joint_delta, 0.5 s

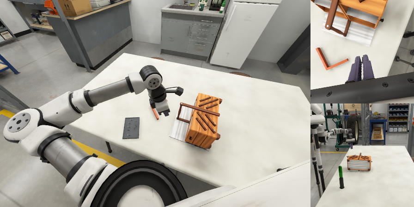R joints -51 91 79 135 77 80 12, 555 -163 208, -4 -31 -95, -99 11 0, 6. Torso joints 635. Base. Head -16 49. Camera 245 -21 663, 63 -18 -76, -27 -96 0

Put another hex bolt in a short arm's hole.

R777638539416476537204497 B500500500 E500500
